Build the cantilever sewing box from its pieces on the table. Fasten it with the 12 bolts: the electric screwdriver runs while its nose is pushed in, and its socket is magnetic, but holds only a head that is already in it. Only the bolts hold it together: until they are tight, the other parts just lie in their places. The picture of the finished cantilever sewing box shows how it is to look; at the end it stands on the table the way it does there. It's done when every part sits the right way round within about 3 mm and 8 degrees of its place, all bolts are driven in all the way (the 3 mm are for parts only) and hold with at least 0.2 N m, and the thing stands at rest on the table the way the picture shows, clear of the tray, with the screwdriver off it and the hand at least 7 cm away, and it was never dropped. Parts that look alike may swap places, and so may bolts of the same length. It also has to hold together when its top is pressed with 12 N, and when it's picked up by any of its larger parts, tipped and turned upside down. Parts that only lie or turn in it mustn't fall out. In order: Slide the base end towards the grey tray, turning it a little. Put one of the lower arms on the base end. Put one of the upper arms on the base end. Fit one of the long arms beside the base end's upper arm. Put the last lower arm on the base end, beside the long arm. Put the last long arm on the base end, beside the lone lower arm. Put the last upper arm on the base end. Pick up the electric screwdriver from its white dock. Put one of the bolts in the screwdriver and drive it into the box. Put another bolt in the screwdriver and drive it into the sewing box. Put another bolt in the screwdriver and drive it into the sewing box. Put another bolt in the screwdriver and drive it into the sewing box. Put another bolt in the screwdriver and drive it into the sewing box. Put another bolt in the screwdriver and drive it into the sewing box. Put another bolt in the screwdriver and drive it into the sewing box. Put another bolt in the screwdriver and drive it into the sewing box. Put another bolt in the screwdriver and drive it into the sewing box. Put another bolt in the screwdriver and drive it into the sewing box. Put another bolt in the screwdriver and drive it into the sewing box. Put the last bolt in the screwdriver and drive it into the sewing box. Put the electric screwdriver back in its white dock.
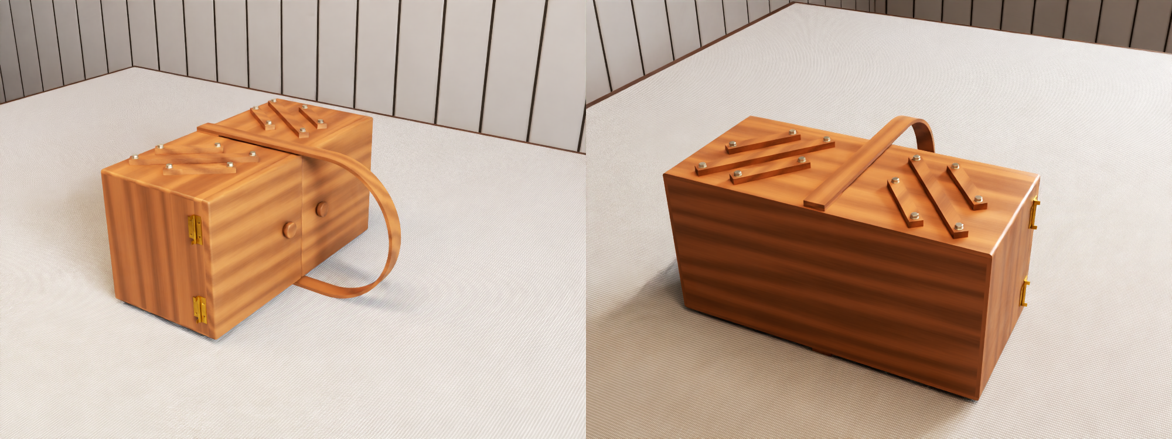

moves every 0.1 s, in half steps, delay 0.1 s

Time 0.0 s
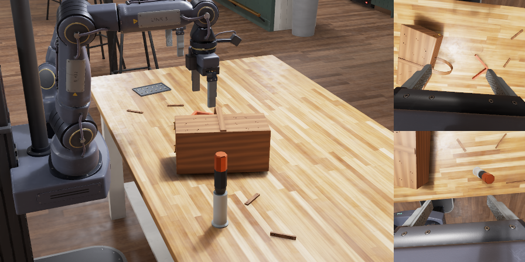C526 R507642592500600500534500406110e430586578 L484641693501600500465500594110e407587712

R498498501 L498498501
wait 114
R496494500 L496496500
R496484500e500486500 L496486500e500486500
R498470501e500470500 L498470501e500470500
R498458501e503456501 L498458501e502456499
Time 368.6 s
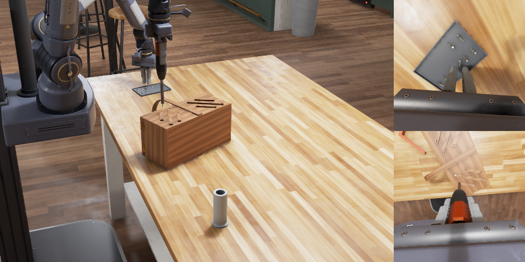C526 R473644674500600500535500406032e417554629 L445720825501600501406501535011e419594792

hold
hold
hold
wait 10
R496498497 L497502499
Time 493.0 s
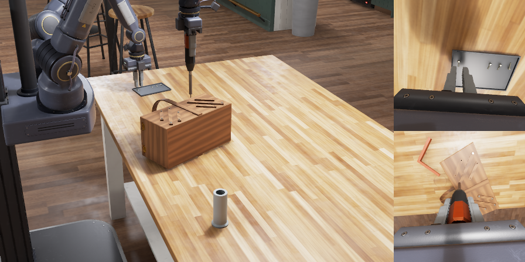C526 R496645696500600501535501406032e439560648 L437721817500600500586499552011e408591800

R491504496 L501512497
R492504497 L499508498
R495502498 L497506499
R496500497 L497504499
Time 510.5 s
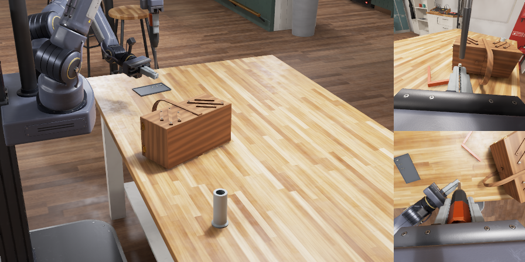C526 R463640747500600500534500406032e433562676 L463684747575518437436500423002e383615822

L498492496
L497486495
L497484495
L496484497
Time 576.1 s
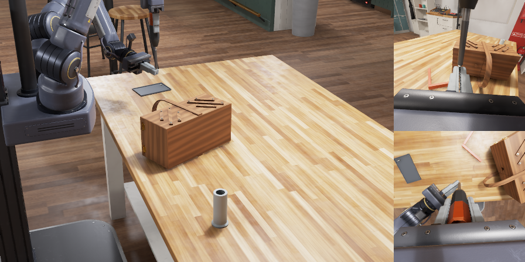C526 R463639747500600501535500406032e432562676 L463679747575518437436500423002e388606819

hold
L499496498
L499496498
hold
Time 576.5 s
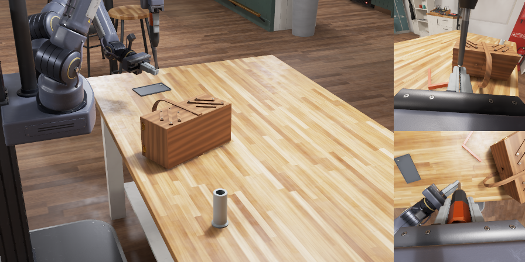C526 R463639747500600501535500406032e432562676 L463680747575518437436500423002e388607819

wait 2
R498500496500496500500
R498498496500482500500
R497498495500470500500
R497498495500464500500
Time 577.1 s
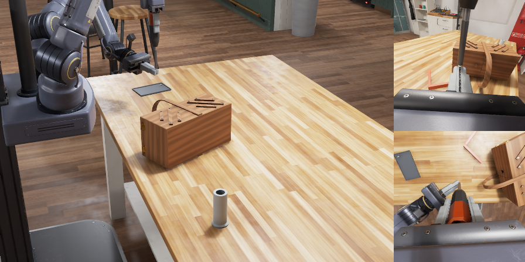C526 R463639747501600501543500410032e432562676 L463679747575517437436500423001e388607819

R498500496498464501500
R498498496498466501500
R498498496500466500500
R498498496500466500500
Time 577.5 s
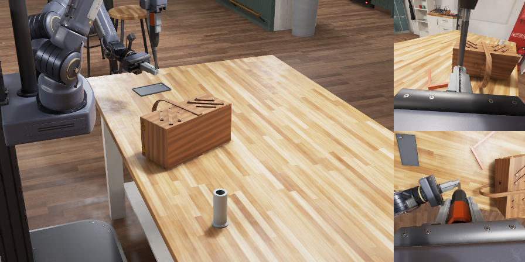C526 R463639747501600501566500425032e434563675 L463679747575517437436500423001e388607819

R498498496498466501500
R498498496498464501500
R498500496498466501500
R498498496500466500500
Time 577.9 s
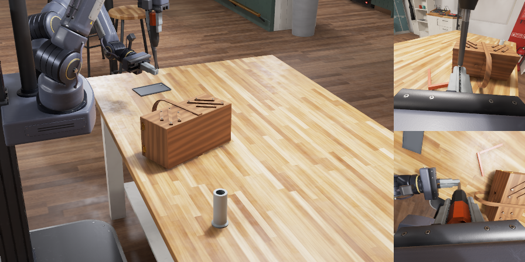C526 R463639747500600501584500445032e436563674 L463679747575517437436500423001e388606819

R498498496500466500500
R498498496498466501500
R498498496498474501500
R498498496500496500500
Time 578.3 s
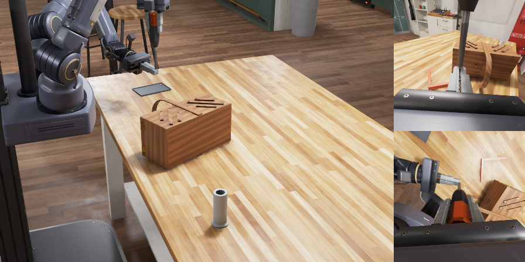C526 R463639747500600500595500468032e437564674 L463679747575517437436500423001e388607819

R497498495500512500500
hold
hold
hold
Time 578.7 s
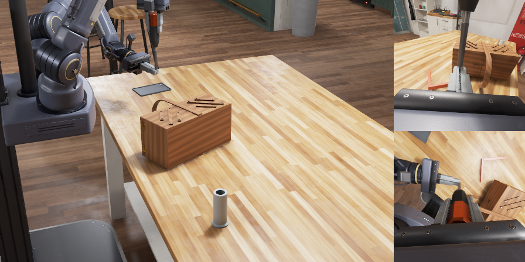C526 R463640747500600501594500465032e437564673 L463679747575517437436500423002e388607819

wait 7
L499498498500500500514
L499498498500500500509
hold
R498498496
hold
hold
R499496498 L498500496
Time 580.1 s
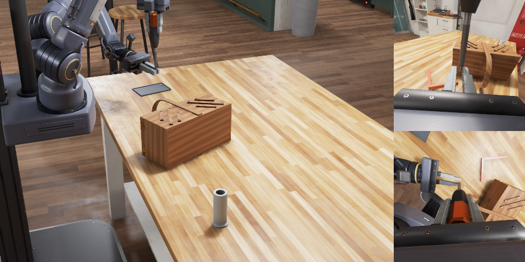C526 R462640747500600500594500465032e437564674 L463679747575517437436500423011e388606819

hold
hold
hold
hold
L498504496
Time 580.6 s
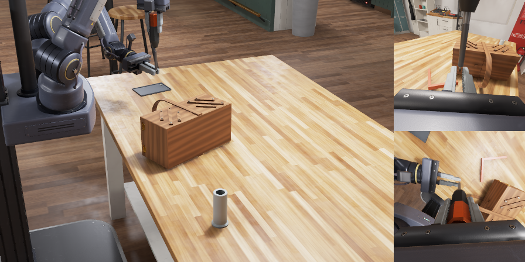C526 R463640747500600500594500465032e438564674 L463680747575517437436500423011e388607819

L498514496
L499520498
L499520498
L499514498
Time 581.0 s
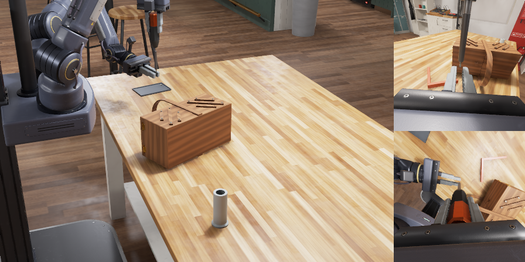C526 R463640747500600500594500465032e437564674 L463683747575517436436499424011e389609819

hold
hold
hold
hold
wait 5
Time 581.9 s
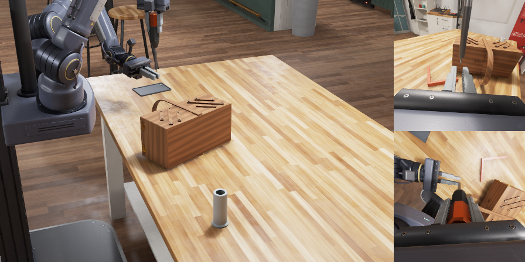C526 R463640747500600500594500465032e437564674 L463684747575517437436500423011e389611820

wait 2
R503496492500506500500 L500502504506500503500
R509496484500514500500 L499508514517500511500
R526498464500522500500 L496518536526502520500
R544500443500528500500 L496528565535504529500
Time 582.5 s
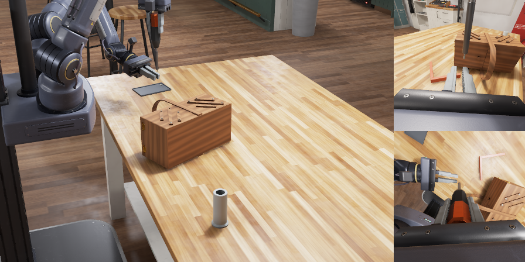C526 R464640745500600500591500458032e437564673 L463686750574527438435502424011e389607819

R557500432500530500500 L496536586542506532500
R565500425500530500500 L494540600545506533500
R566500427500530500500 L493542603541506530500
R566500424500530500500 L495542607539508531500
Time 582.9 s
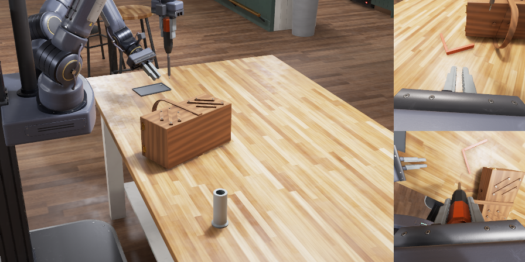C526 R478641730500600500579500438032e439562665 L462694770561561449431509428011e390590809

R566500424500528500500 L495542607537508532500
R568500423499528498500 L494540609537508532500
R566500424499528498500 L492540608536510533500
R568500423500528500500 L490540609536510533500
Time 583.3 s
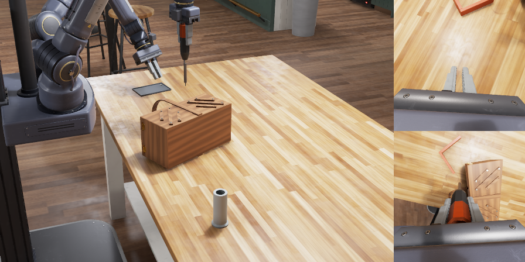C526 R493641714500600500563500422032e442563658 L461703796541585467424511436011e402584799

R566500424500528500500 L489540608537510535500
R567500422500530500500 L486542611536512538500
R566502427500528500500 L486542602533512537500
R561504432499526498500 L489542594530510532500
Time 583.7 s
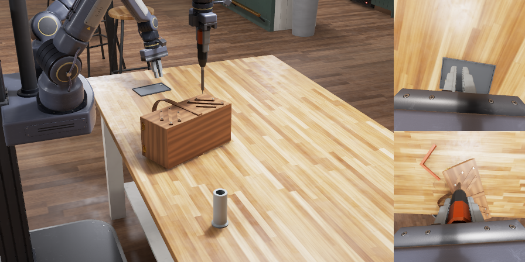C526 R509642697500600500544501410032e445565653 L459711820514598489417506445011e418590789

R551508442499518498500 L491540577521508523500
R532508463500508500500 L494536548510504511500
R517504480 L495524525
R504500491 L497510508
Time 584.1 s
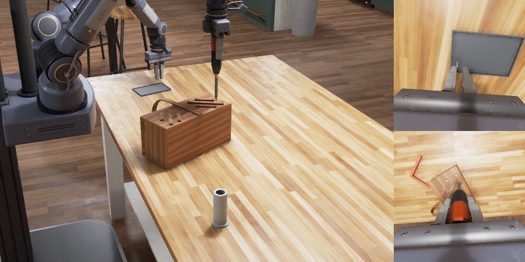C526 R519644686500600500534500406032e450568651 L458719835500600501414501449011e428603788

hold
hold
hold
hold
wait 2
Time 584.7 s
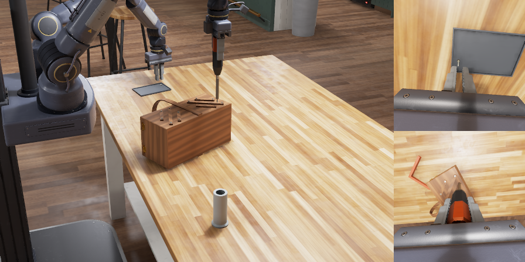C526 R519645686500600500534500406032e451568651 L458720835501600501414501449011e428605788

hold
hold
hold
hold
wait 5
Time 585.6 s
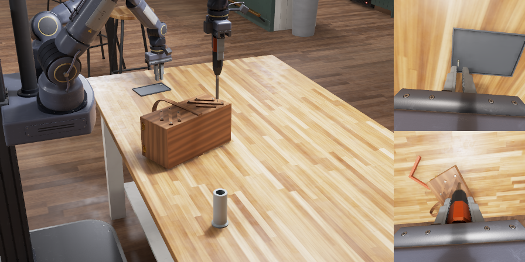C526 R519645686500600500534500406032e451568651 L458720835501600501414501449011e428605788

hold
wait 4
L499500498
R492500497 L499506498
R486502496 L497514499
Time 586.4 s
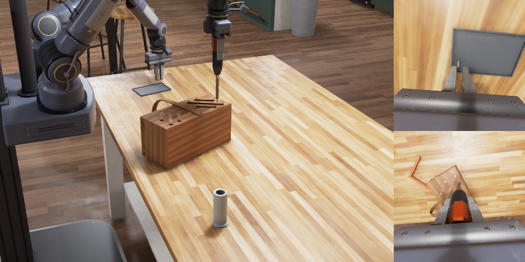C526 R519645686500600500534500406032e451568651 L458720835501600501414501449011e428605788

R488502495 L497514499
R491504496 L499510498
R495504498 L499506498
R496502497 L499506498
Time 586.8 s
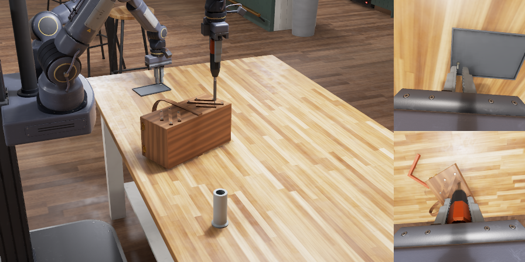C526 R517646685500600500534500406032e450567650 L458723835500600501414501449011e428607789

L500504500
R499500498 L498502501
L497502499
L496504497
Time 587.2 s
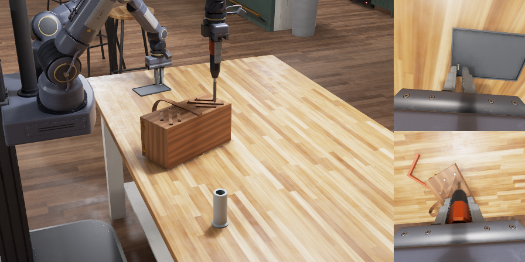C526 R517647685500600500534500406032e450568650 L458724835501600501414501449011e429608789

L499504498
L499502498
L497502499
L497502499
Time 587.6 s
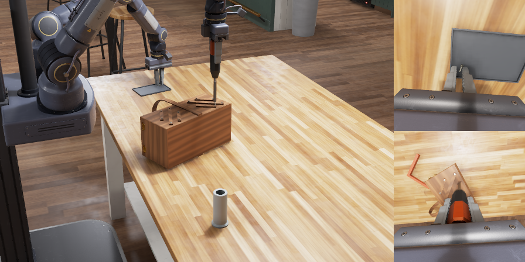C526 R517647685500600500534500406032e450568650 L458726835500600501414501449011e429609790

hold
hold
hold
hold
hold
